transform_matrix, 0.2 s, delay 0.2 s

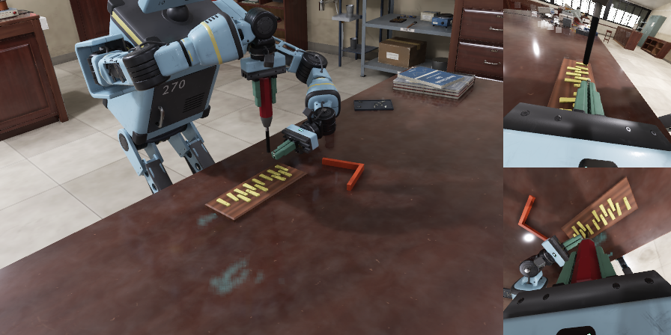R 550 -44 265, -1 -1 -100, -35 -94 1, 34. L 540 -3 77, -9 -98 -19, -100 9 1, 2. Base. Camera 1437 -889 731, -66 58 -48, 69 72 -8
right matrix: 0.937 -0.350 -0.006 0.550 -0.350 -0.937 -0.008 -0.044 -0.003 0.009 -1.000 0.265; gripper: 0.034
left matrix: -0.013 -0.995 -0.094 0.540 -0.193 0.095 -0.977 -0.003 0.981 0.005 -0.194 0.077; gripper: 0.002
base: 0.000 0.000 0.000

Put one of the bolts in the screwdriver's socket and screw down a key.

right matrix: 0.937 -0.350 -0.005 0.549 -0.350 -0.937 -0.007 -0.044 -0.002 0.008 -1.000 0.267; gripper: 0.000
left matrix: -0.001 -1.000 -0.005 0.552 -0.076 0.005 -0.997 -0.041 0.997 0.000 -0.076 0.077; gripper: 0.005
